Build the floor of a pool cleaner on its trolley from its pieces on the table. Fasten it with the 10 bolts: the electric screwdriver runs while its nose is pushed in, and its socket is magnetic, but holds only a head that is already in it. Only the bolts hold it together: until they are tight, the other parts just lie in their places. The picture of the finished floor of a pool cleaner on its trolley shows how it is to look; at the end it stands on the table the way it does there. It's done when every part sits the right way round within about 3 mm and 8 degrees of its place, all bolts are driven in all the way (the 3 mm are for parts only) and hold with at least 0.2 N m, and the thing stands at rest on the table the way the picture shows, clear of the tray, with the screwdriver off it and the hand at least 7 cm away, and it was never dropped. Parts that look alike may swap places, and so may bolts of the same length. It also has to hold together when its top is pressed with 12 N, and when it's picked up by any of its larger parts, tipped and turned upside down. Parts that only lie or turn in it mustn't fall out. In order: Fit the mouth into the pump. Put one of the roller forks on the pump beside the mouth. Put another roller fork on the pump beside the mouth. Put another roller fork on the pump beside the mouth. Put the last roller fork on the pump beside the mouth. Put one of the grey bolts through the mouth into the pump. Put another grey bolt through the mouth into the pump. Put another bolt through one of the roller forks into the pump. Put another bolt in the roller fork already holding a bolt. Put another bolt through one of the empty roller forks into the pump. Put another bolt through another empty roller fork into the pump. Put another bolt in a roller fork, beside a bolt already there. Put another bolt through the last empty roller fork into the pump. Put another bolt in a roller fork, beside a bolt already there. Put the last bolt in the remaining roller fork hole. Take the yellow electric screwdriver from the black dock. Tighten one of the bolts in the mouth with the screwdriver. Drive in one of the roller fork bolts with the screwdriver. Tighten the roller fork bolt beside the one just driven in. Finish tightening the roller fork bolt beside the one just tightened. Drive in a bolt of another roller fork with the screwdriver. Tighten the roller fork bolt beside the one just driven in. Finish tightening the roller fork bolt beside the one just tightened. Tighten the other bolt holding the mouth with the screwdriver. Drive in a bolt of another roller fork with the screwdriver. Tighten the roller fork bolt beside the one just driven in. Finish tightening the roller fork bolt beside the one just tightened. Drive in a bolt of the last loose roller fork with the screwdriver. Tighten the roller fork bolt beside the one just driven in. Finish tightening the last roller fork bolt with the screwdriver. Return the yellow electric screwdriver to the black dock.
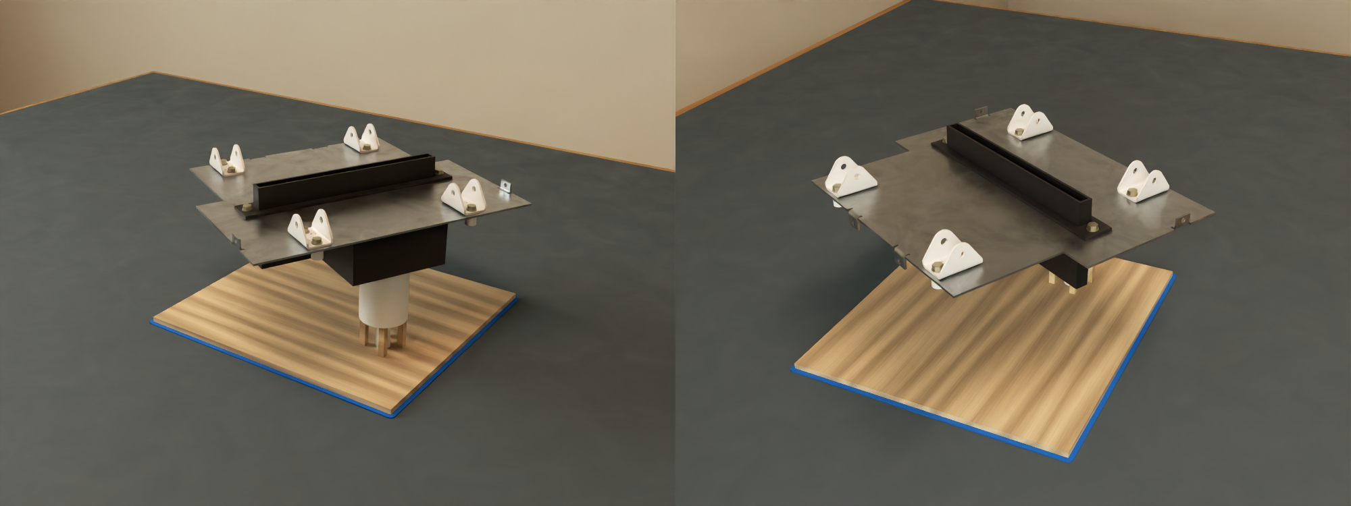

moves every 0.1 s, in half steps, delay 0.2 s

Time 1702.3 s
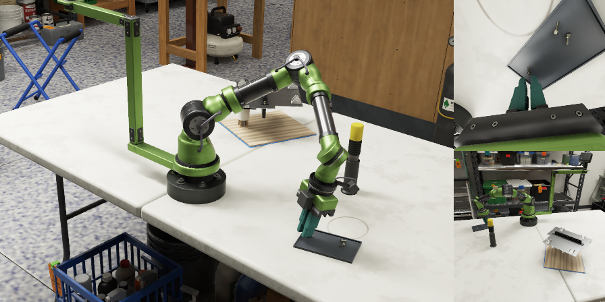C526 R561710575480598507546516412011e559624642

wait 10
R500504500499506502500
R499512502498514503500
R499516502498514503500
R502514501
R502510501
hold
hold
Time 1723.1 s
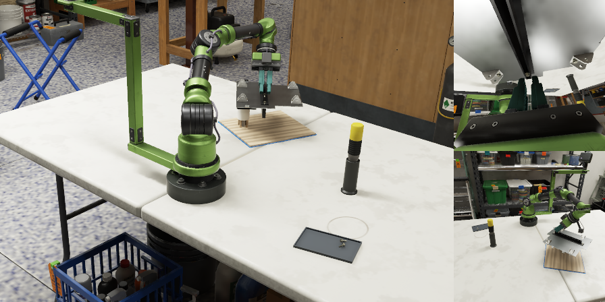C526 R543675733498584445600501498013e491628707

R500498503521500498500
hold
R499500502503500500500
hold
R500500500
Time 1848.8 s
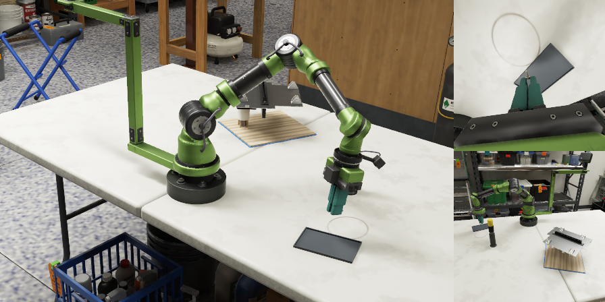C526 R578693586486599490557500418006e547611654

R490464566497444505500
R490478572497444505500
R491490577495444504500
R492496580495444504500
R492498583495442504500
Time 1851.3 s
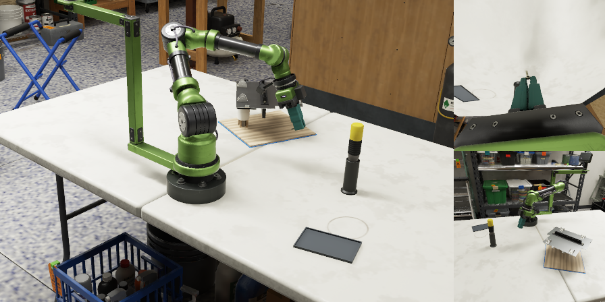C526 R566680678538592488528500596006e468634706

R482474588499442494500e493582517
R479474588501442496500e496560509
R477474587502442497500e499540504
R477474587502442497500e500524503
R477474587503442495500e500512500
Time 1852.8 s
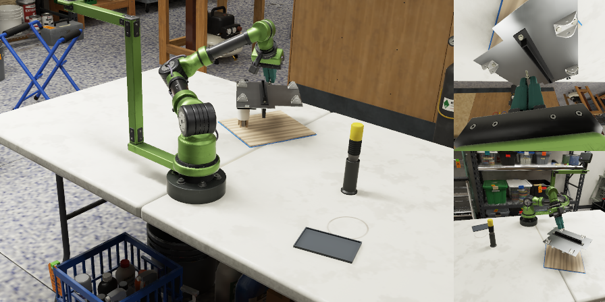C526 R546667749511584553402500520006e469653711

R491528530503480500500
R496524512501492498500
R500518503
hold
hold
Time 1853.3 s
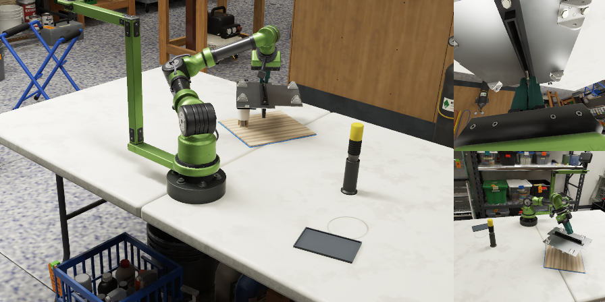C526 R543673756501583556400500502006e471654712

hold
hold
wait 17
R500502500502498501500
R500506500506496499500
R500508500508494499500
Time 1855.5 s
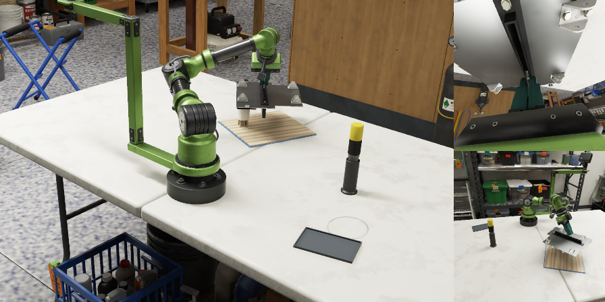C526 R543674756501582557400500501006e471654712

R497508500
R498506499
R500504500500498500500
R500502500500498500514
R500500500500500500507
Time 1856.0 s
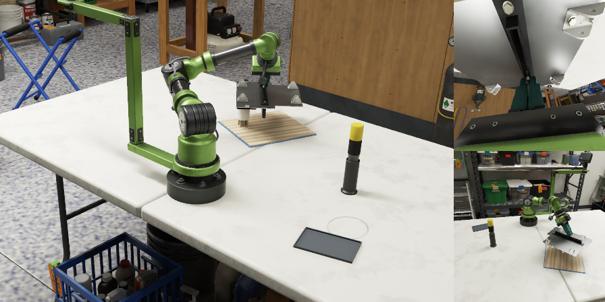C526 R543676756499580560400501498006e470655712

hold
hold
hold
hold
R500500500497500500500
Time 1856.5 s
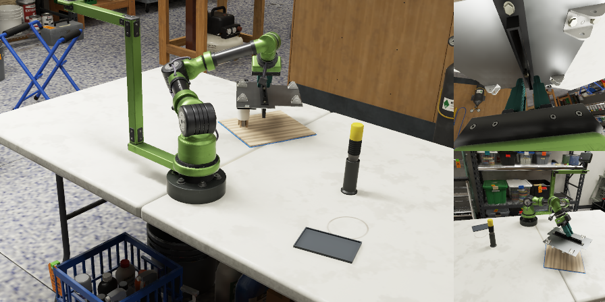C526 R543676756500580560400501498013e470655712

R500496500490500500500e506498502
R500496500480502500500
R501498498468502500500
R502500497460502501500
R502500497457504501500
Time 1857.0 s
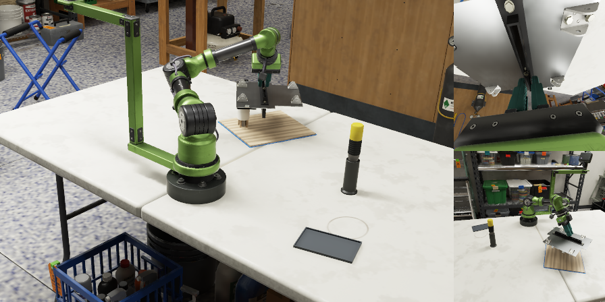C526 R543675756500588548400500499013e472653712

R501502498460504501500
R500502497463502500500
R500500497470502501500
R500498497482502502500
R501500498492500501500
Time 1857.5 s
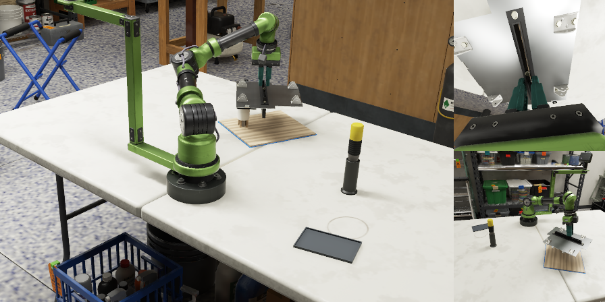C526 R543675755500599512400500502013e479646712

hold
hold
R499500502500500500500
hold
R500500500
Re502508501
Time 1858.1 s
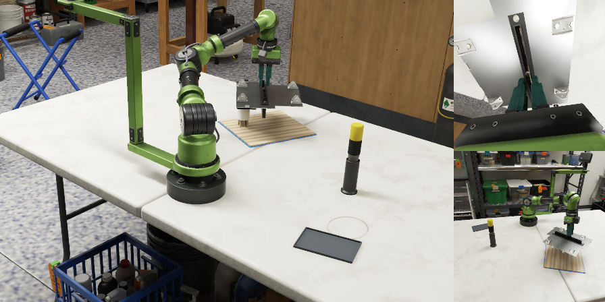C526 R544675755500599510400500502013e480645712

hold
hold
hold
hold
hold
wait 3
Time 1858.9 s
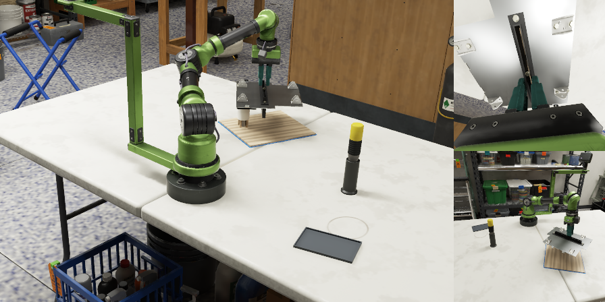C526 R544675755500599510400500502013e481646712

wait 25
R500500500500496500500
R498500499500486500500
R498502499500476500500
R497502498500470500500
R496502499500468500500
R496502499500468500500
R497500498500468500500e500490497
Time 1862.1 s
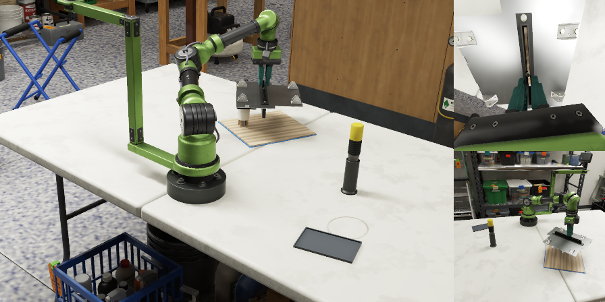C526 R543676755498599510402500480013e480642712

R497502498500470500500
R498504499500478500500
R500506500500488500500
R500506500
R500504500500498500500
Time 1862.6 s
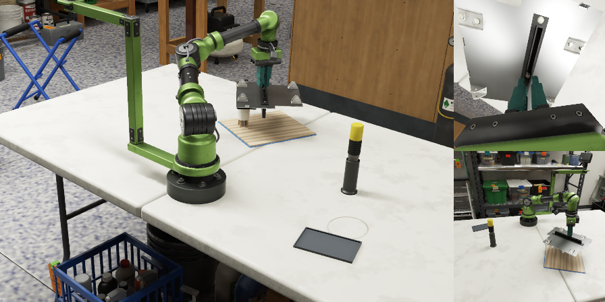C526 R542677755495599509409499459013e480640711

hold
hold
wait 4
R500502500
R500502500500500500486
R500502500
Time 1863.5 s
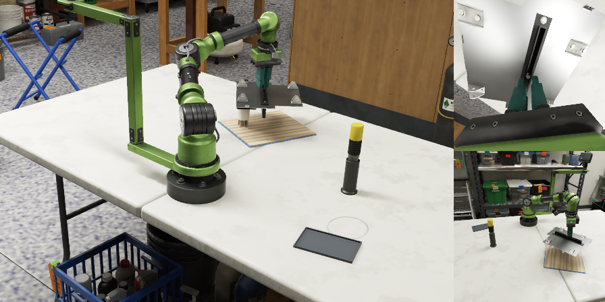C526 R542677755495599509409499458013e480640711

hold
hold
hold
hold
hold
hold
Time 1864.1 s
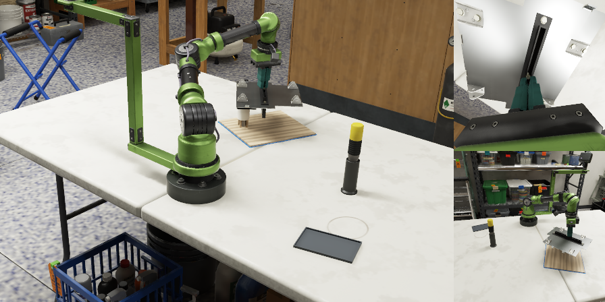C526 R542678755495599509409499458006e480640711

hold
hold
hold
hold
hold
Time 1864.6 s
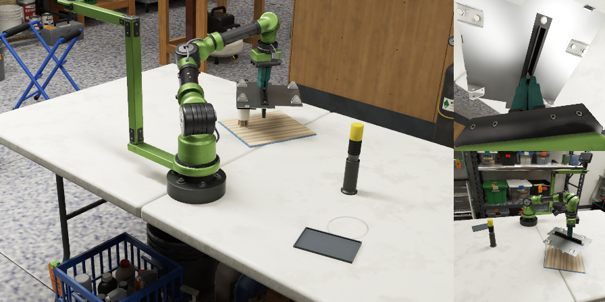C526 R542678755495599509409499458006e480640711

hold
hold
hold
R500496500
R502480501
R507466505501494498500
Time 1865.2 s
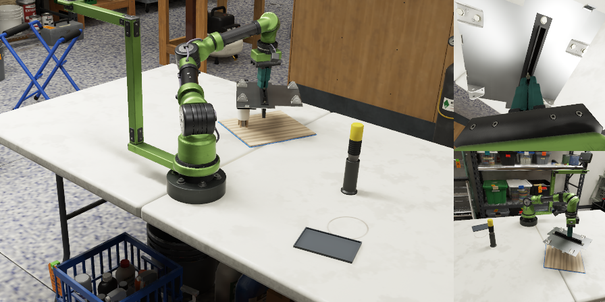C526 R542677755495599509409499458006e480640711

R516468512500476497500
R527476517500460497500e545476495
R535482520501452496500
R535488523501448496500
R535496523501448496500
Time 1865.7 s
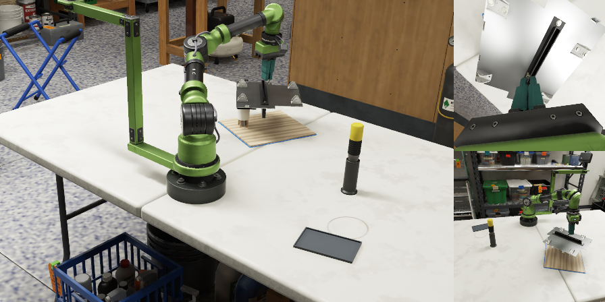C526 R547670758495600508423501436006e489633710

R534500522502448497500
R534502522503448495500e558488487
R535504523503448495500
R535506523505448496500
R535514523504450498500
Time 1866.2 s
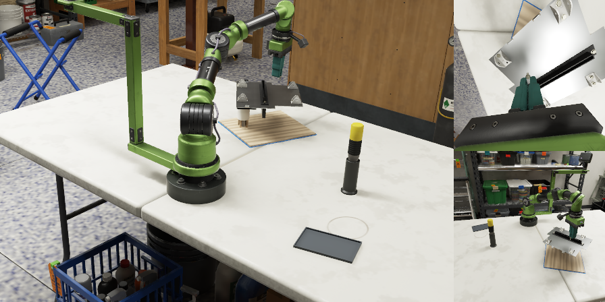C526 R557670764495600506462504408006e506631707

R532518520505456496500
R526522516505464496500
R513528512504478498500
R507530507500490500500
R503524502
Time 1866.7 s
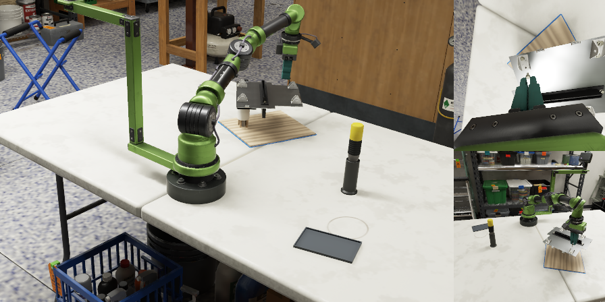C526 R564676769495600508498508400006e520636704

R501516498499498502500
R498508499
hold
R500500500
hold
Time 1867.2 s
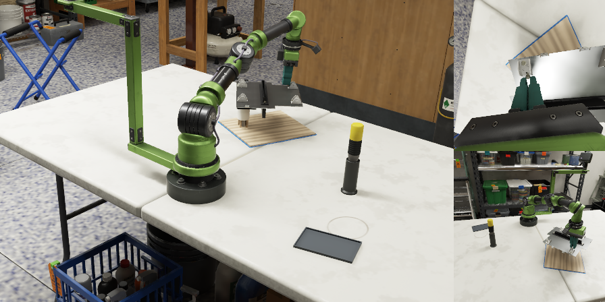C526 R564679769494600507500507400006e521637705

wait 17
R503498502506500499500e484480498
R500500503510500500500
R496502502510498500500e470466498
hold
R500500500503500500500
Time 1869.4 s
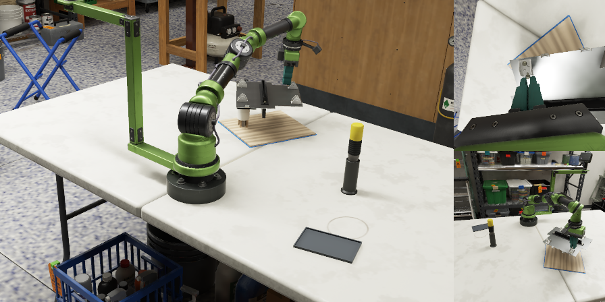C526 R564679770494599513500513401006e516632705

R500502500
hold
hold
hold
hold
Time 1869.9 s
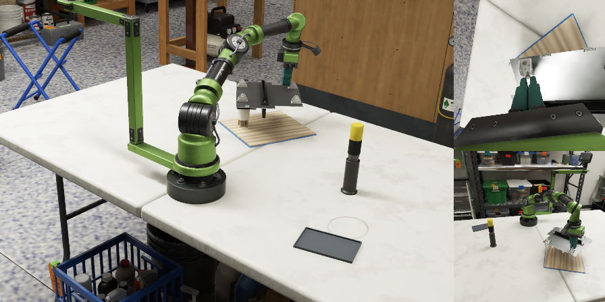C526 R564679770494599514500514401006e515631704

hold
hold
R500506500
R500508500
hold
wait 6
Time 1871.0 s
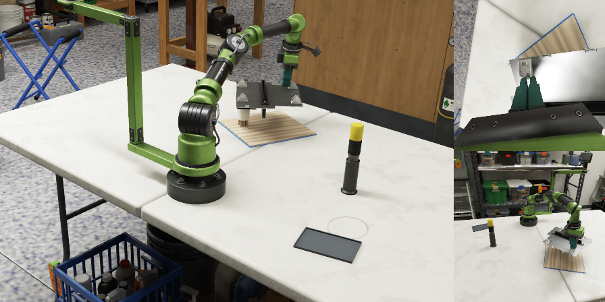C526 R564680770494599514500514401006e515631705

hold
R498500499500498497500
R497502500500498497514e494490498
R497500500501498498504
R497500500500500500500
hold
R500500500
